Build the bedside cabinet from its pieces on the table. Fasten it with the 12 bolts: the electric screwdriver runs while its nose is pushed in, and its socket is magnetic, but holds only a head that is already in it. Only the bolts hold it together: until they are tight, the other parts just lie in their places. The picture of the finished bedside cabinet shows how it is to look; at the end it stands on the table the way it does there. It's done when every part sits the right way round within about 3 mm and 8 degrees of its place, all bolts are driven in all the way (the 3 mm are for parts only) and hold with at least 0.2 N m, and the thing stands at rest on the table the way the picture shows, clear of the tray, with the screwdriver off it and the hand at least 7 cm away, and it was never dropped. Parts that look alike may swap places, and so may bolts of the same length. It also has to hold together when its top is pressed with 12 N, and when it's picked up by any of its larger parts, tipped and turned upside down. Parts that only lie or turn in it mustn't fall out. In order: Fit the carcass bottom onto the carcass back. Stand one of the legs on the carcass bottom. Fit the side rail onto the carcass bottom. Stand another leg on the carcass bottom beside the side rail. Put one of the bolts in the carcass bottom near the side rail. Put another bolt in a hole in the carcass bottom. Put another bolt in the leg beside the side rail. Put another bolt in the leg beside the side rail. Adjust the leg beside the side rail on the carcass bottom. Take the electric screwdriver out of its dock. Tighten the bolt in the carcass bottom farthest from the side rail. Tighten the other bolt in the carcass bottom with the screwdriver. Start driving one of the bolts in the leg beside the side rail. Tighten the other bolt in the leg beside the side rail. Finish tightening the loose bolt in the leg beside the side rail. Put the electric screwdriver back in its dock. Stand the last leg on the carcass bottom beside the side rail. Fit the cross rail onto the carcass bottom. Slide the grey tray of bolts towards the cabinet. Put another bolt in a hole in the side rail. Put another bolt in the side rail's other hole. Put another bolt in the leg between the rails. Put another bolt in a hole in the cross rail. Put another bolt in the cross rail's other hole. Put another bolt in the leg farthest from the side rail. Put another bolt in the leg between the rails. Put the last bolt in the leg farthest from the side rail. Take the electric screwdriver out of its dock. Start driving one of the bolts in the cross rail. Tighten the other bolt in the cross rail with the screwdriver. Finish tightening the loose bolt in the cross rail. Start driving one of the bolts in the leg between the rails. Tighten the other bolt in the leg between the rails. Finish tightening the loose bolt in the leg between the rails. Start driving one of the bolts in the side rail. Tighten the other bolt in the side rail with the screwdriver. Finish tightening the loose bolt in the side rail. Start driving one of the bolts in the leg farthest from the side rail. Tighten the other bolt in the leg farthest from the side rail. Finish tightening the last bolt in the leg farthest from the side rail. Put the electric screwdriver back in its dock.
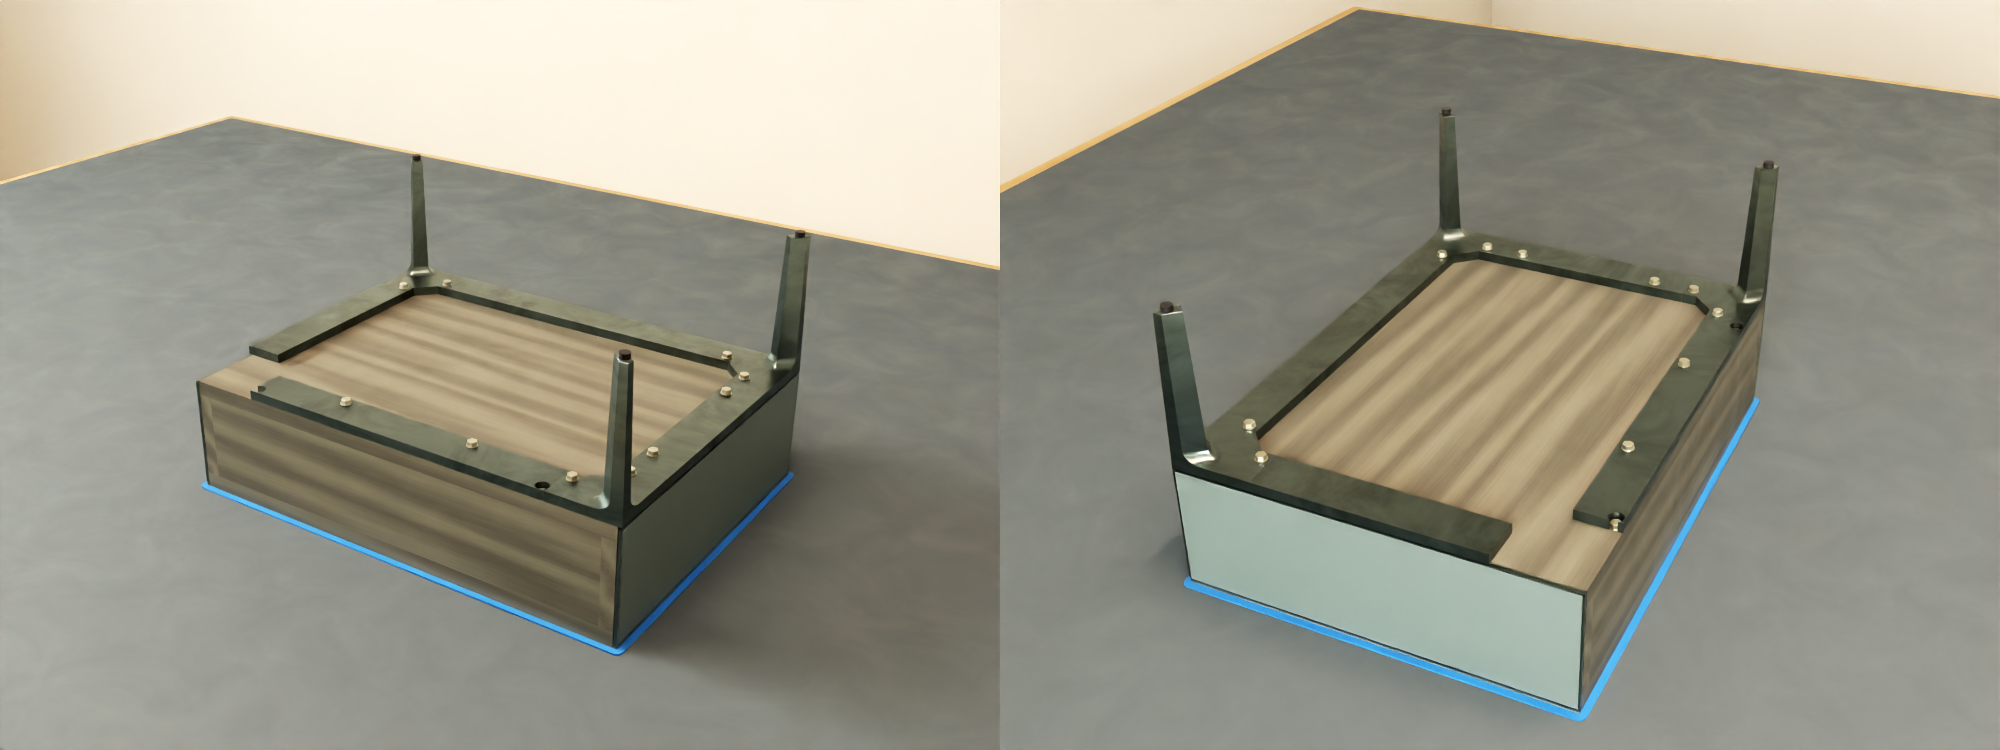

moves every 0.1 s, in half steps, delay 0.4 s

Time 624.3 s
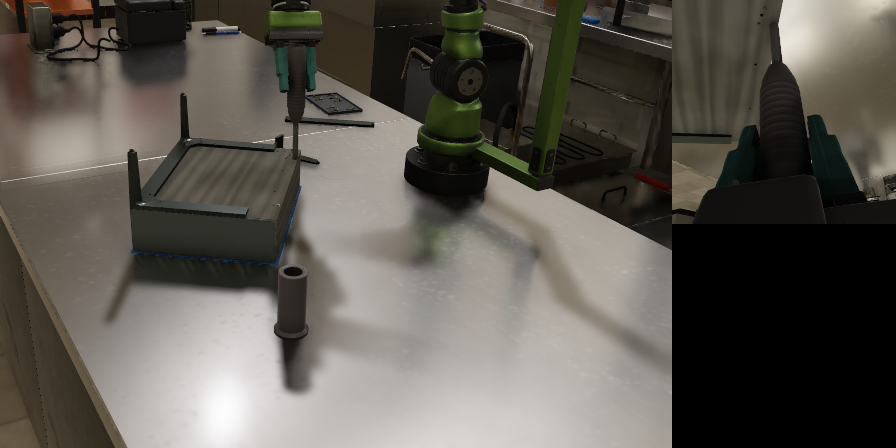C526 R490600576513590458596500529037e555521609

R489468504
R470474509
R449484514
R432492517
